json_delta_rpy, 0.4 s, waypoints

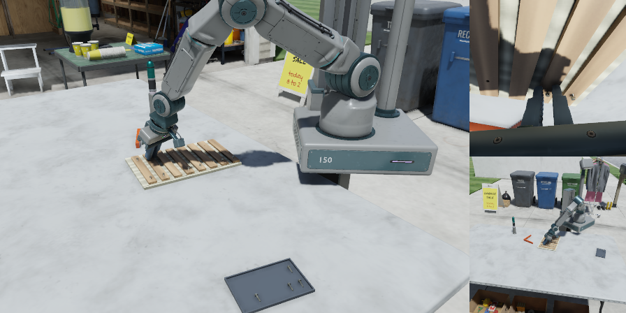R 36 -578 31, -30 -39 -87, 81 -59 -2, 11. Base. Camera 1093 -254 556, -89 -5 -44, -6 100 0

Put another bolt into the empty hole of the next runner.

{"arm": {"position": {"x": 2.8, "y": 1.9, "z": 7.9}, "rotation": {"roll": 0.5, "pitch": -0.5, "yaw": -0.5}}}
